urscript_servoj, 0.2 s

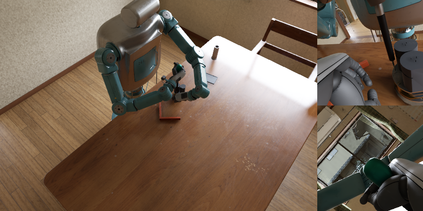R joints 33 14 -41 109 110 -55 28, 322 91 1026, -77 63 14, 64 77 5, 0, tips 10 52 118, 20 34 117, 6 41 75. L joints 72 4 -71 58 97 -101 -75, 422 22 809, -25 24 -94, 70 72 0, 2, tips 17 -35 106, 18 -59 108, 6 -43 74. Torso joints 251. Base. Camera 972 -814 2031, -40 46 -79, 75 67 1
servoj([0.5796, 0.2529, -0.7139, 1.8948, 1.9218, -0.9562, 0.4835]) # right
rq_move(255) # right
set_thumb([0.010, 0.052, 0.118]) # right
set_index([0.020, 0.034, 0.117]) # right
set_middle([0.006, 0.041, 0.075]) # right
servoj([1.2513, 0.0709, -1.2392, 1.0039, 1.6941, -1.7622, -1.3056]) # left
rq_move(250) # left
set_thumb([0.017, -0.035, 0.106]) # left
set_index([0.018, -0.059, 0.108]) # left
set_middle([0.006, -0.043, 0.074]) # left
set_torso([0.251])
set_base([0.000, 0.000, 0.0000])

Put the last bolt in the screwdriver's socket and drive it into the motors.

servoj([0.5777, 0.2569, -0.7147, 1.8971, 1.9195, -0.9577, 0.4799]) # right
set_thumb([0.020, 0.072, 0.107]) # right
set_index([0.022, 0.026, 0.112]) # right
set_middle([0.007, 0.040, 0.071]) # right
servoj([1.2510, 0.0713, -1.2392, 1.0050, 1.6940, -1.7618, -1.3050]) # left
set_thumb([0.017, -0.034, 0.106]) # left
set_index([0.018, -0.060, 0.108]) # left
set_middle([0.006, -0.044, 0.073]) # left
set_base([0.000, 0.000, -0.0001])
